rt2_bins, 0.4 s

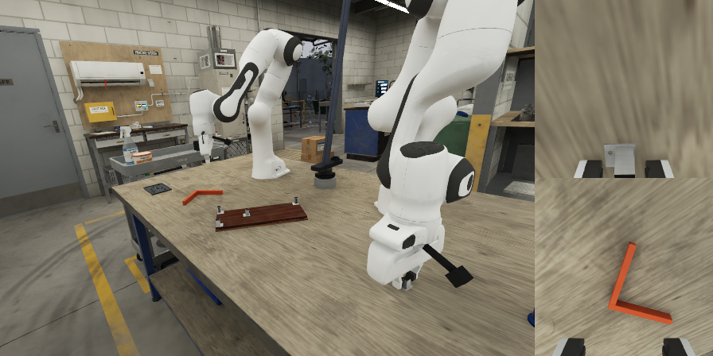R 400 -330 930, 0 -1 -100, 56 83 -1, 55. L 423 511 783, 0 0 -100, 97 -23 0, 30. Camera 923 667 1168, -62 -72 -30, -74 67 -7

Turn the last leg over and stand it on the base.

0 128 128 128 128 128 128 78 128 128 128 128 128 128 190
